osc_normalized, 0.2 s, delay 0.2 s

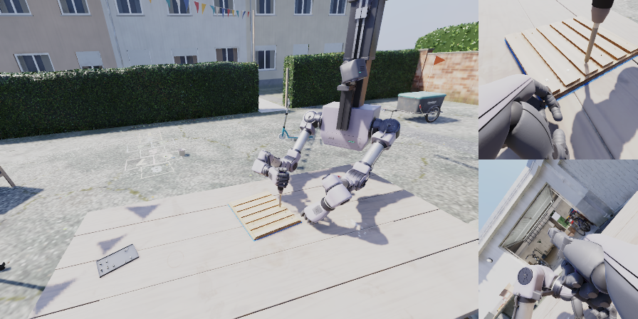R 584 -39 215, -45 90 1, 89 44 5, 0, tips 65 95 80, 21 35 64, 5 32 60, -11 30 58, -28 42 71. L 582 61 24, -50 -26 -83, -76 59 27, 3, tips 16 -34 109, 22 -60 110, 5 -44 74, -11 -40 66, -27 -38 59. Base. Camera 1439 411 734, -66 -63 -41, -68 74 -5

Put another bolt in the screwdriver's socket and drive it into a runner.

[0.000, 0.000, 0.000, 0.000, 0.000, 0.000, 1.00, 0.000, 0.000, 0.000, 0.000, 0.000, 0.000, 0.000, 0.000, 0.000, 0.000, 0.000, 0.000, 0.000, 0.000, 0.000, 0.000, 0.000, 0.000, 0.000, 0.000, 0.000, 0.94, 0.000, 0.000, 0.000, 0.000, 0.000, 0.000, 0.000, 0.000, 0.000, 0.000, 0.000, 0.000, 0.000, 0.000, 0.000, 0.000, 0.000, 0.000]
